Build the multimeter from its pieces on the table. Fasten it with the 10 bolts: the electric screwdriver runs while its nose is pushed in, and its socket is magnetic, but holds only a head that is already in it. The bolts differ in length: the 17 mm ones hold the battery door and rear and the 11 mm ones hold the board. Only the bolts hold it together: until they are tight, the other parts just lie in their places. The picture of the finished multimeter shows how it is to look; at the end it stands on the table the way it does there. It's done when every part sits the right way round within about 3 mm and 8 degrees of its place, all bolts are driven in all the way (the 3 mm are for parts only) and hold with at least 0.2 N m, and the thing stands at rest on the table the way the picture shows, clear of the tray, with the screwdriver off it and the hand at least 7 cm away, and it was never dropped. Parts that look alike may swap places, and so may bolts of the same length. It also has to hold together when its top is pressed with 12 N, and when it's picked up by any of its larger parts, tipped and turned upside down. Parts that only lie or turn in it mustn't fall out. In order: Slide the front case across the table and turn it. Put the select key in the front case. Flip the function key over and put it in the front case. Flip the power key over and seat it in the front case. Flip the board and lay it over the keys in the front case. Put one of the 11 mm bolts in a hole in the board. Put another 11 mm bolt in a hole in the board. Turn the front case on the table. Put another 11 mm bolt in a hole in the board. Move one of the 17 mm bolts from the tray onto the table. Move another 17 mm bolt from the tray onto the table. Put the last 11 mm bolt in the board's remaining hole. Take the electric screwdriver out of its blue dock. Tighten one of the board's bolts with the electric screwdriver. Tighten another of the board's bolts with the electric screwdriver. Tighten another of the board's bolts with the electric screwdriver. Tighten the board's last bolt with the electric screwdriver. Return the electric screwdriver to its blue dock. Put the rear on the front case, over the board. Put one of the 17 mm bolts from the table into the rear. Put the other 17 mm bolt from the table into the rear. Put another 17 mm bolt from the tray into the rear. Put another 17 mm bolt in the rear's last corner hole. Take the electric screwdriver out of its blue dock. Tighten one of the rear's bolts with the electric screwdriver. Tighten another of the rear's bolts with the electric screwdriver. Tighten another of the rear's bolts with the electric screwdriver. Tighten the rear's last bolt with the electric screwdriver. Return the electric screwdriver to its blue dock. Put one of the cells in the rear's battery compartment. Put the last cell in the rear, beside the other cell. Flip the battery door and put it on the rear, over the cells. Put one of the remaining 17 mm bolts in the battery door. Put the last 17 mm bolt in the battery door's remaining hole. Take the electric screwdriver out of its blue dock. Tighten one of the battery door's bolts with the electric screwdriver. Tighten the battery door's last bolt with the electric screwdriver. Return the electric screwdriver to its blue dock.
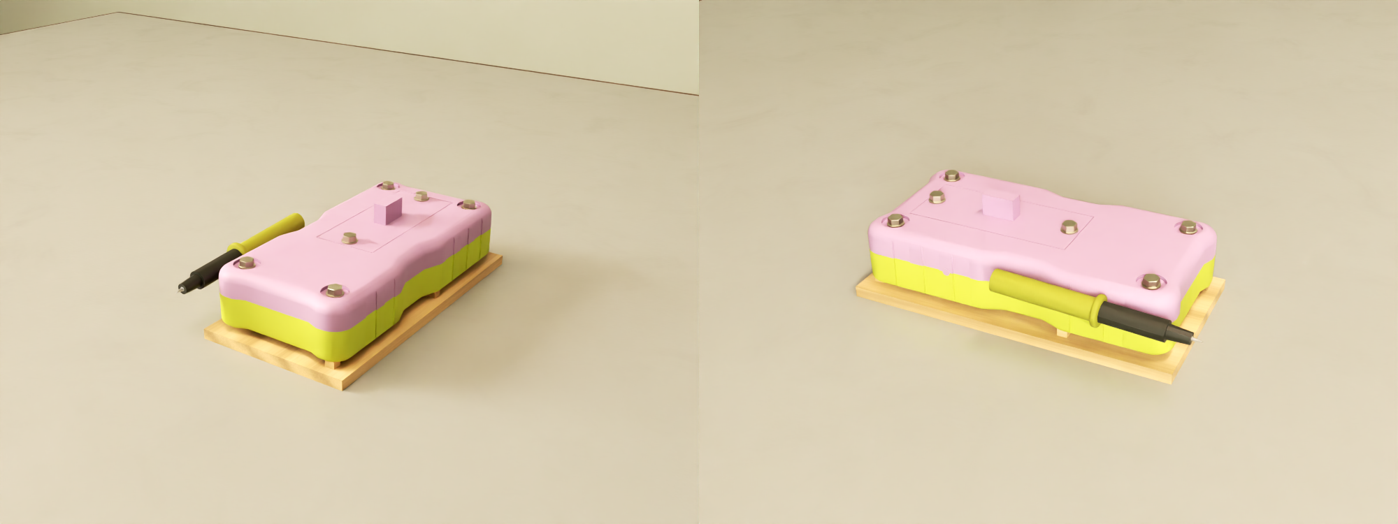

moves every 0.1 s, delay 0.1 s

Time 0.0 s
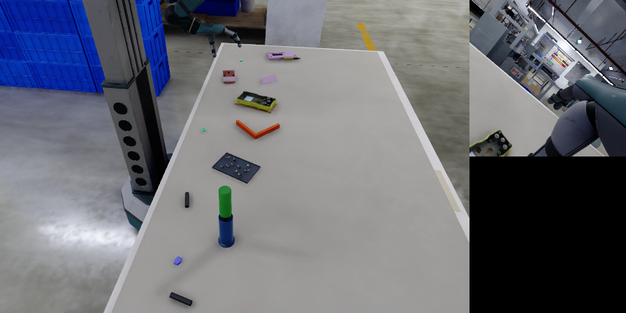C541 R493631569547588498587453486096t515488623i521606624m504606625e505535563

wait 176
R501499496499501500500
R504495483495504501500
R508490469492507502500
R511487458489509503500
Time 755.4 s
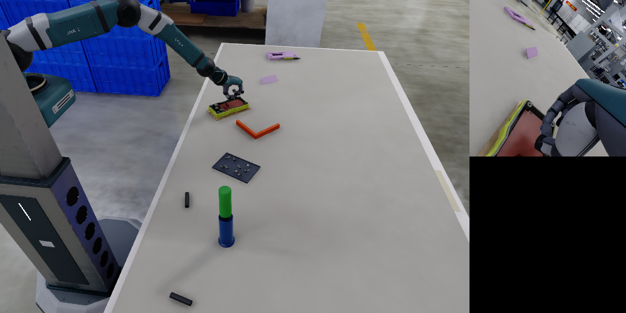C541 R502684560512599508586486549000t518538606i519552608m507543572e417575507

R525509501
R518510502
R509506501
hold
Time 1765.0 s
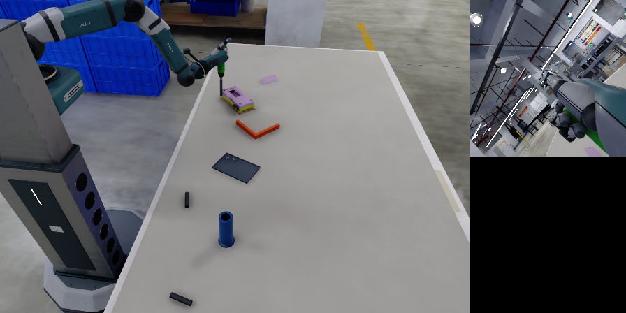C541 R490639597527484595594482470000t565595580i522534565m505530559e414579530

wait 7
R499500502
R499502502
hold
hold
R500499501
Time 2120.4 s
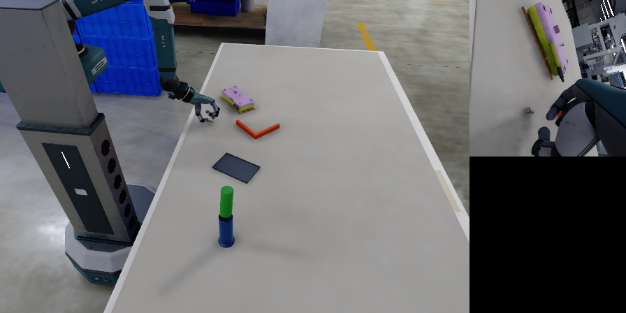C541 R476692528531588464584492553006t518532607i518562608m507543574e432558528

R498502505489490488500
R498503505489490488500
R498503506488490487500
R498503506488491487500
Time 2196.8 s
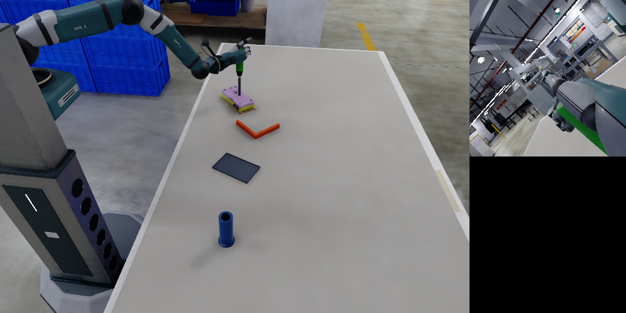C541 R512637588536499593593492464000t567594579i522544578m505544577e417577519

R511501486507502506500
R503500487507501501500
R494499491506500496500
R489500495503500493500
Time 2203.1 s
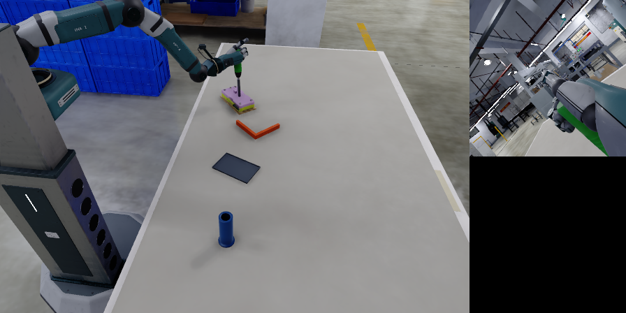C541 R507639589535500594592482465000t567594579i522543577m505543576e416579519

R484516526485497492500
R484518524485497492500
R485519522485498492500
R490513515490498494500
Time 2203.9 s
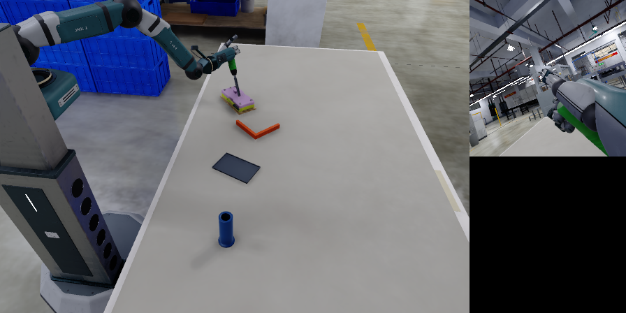C541 R500647602533522592589460478000t567594579i522543577m505543576e413582525

R503482494504501502500
R507477488508501505500
R511478482512502507500m501501493
R514481478514502508500
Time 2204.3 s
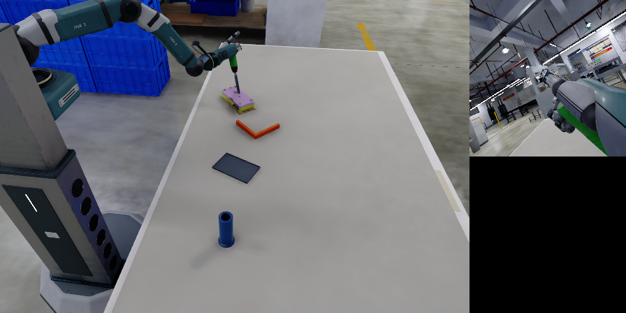C541 R502640598533516593591467473000t567595579i522543577m505542576e413577524

R515481476515502508500
R514481477514502508500
R514481477514502507500m500501493
R512484480513502506500
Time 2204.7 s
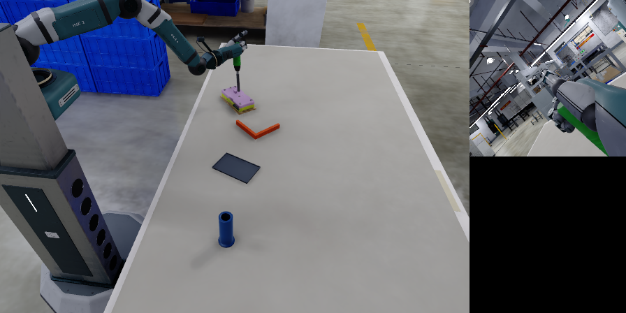C541 R508631589535499594592484465000t567595579i522543577m505542576e415572519

R510487483510501505500
R506492489506501503500
hold
hold
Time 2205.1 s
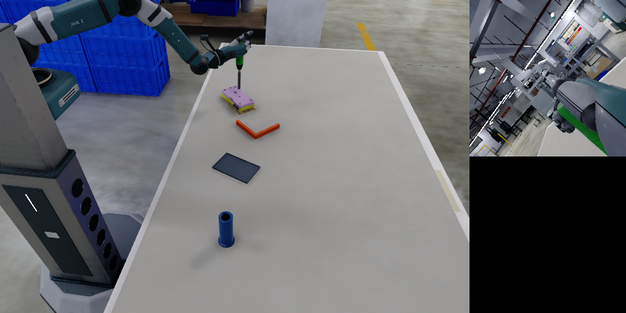C541 R511626583537489592592494462000t567595579i522543577m505542576e416570517

hold
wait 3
R500500500499500501500
hold
hold
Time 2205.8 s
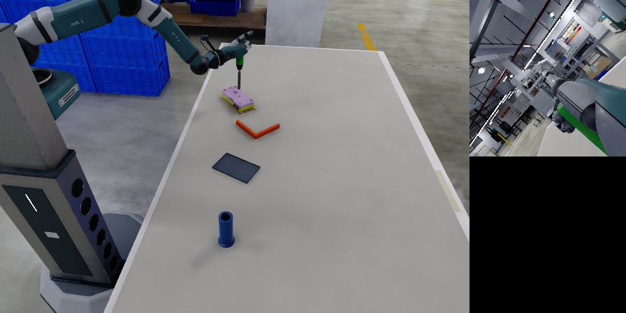C541 R511627583537489592592495462000t567595579i522543577m505542576e416570516

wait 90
R498499502501500500500
R489502508505498499500
R478504514509495499500
R473506518510494499500
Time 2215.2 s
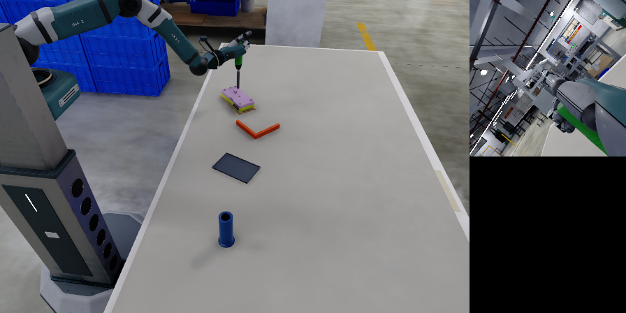C541 R508627585535484592593496464000t567595579i522543577m505542576e416571517

R475504518510494499500
R483503512507496499500m500501493
hold
hold
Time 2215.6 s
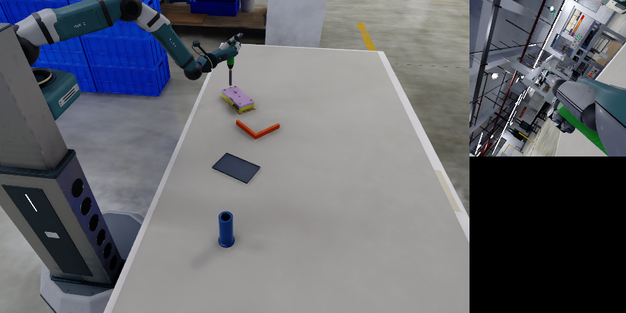C541 R500628590529473592595498470000t567595579i522542577m505542576e414575522

hold
hold
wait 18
R500503501
R500508501500500500500
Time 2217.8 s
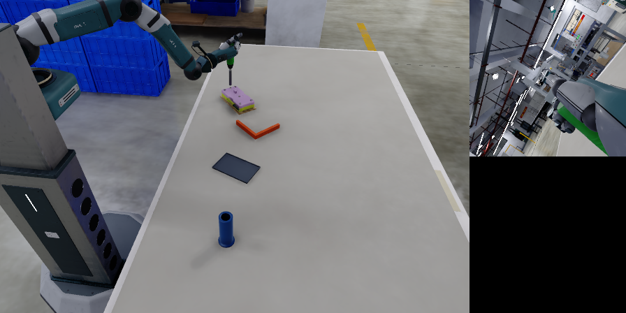C541 R500628590528473592595498470000t567595579i522542577m505542576e414575522

R499510501
R499506501
hold
R500501500
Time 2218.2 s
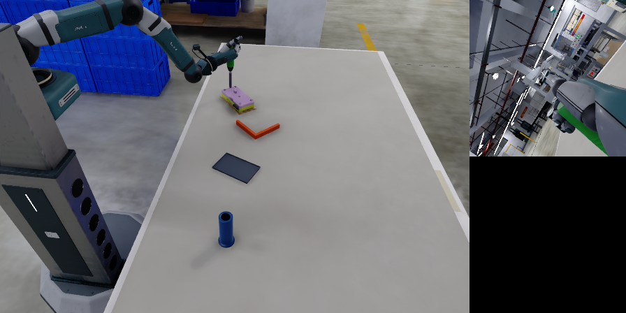C541 R500632591528472592595498470000t567595579i522542577m505542576e415579522

R500501501
R500501501
R499501502
R500501502
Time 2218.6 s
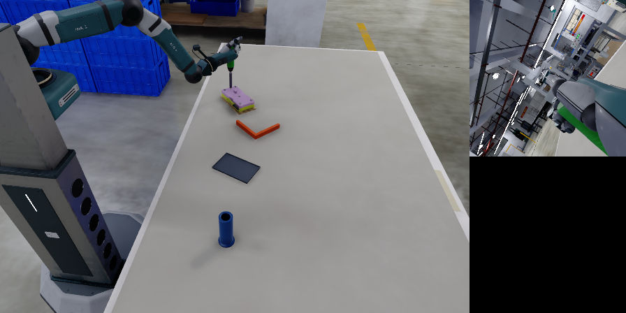C541 R500632591528472592595498470000t567595579i522542577m505542576e415579522

R500501502500500500500
R500501502
R500501502
R500501502
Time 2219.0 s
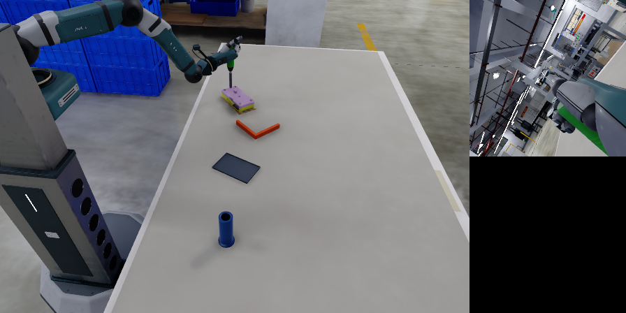C541 R500632592528473592596498470000t567595579i522542577m505542576e414580523

R500501502
R500501502501500500500m500501493
R500502505498500500500
R501503510495500500500i500500493
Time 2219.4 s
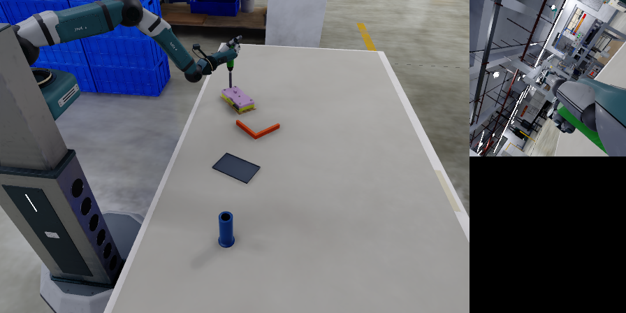C541 R500632593528473592596498471000t567595579i522542577m505542575e414580523

R501503514492500500500
R501504514491500501500
R500504511493500501500
R500502508495500500500
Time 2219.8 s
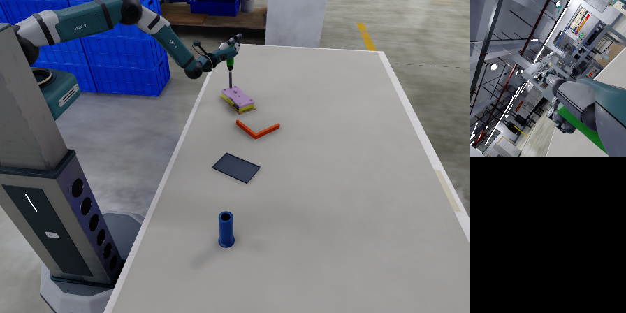C541 R500634598527484595596495471000t567595579i521542577m505542575e413578524

R500502505497500500500
hold
hold
R500500499500500500500
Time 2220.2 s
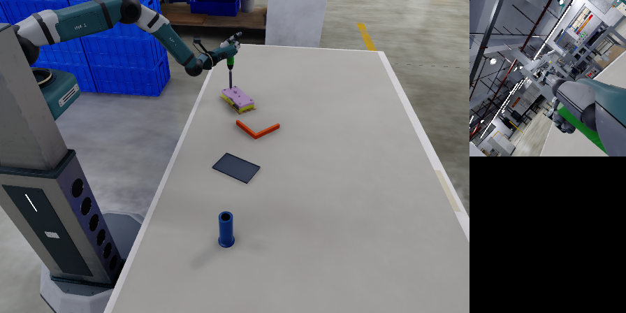C541 R500635601527489596596493472000t567595579i521542577m505542575e413578525

hold
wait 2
R501501500
R501502500
R500503499
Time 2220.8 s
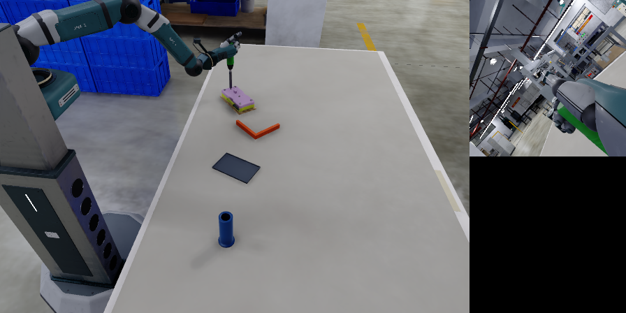C541 R500635601527489596596493472000t567595579i521542577m505542575e413578525

R500503499
R500503500
R500503500
R500504500
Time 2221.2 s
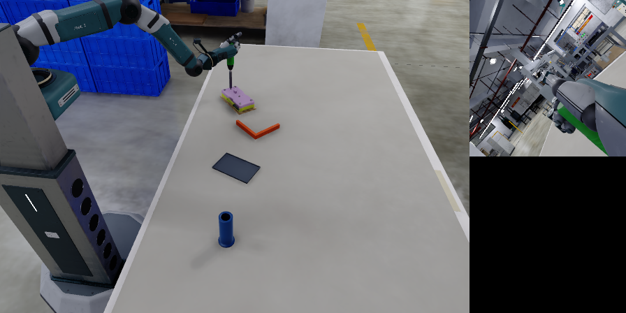C541 R500635601527489596596493472000t567594579i521542577m505542575e413578525

hold
hold
R500504499
hold
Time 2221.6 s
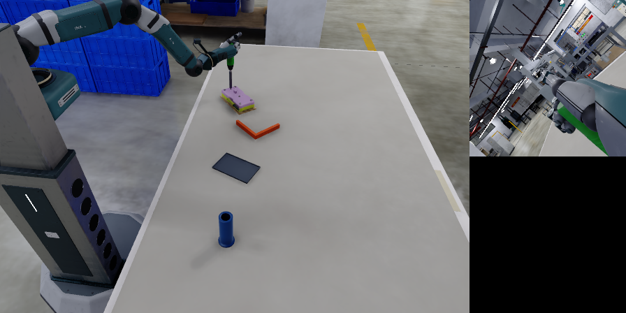C541 R500635601527489596596493472000t567594579i521542577m505541575e413579525

hold
hold
hold
hold
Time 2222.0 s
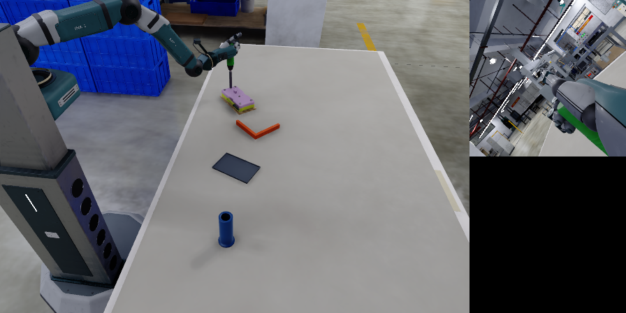C541 R500635601527489596596493472000t567594579i521542577m505541575e413579525

hold
hold
hold
hold
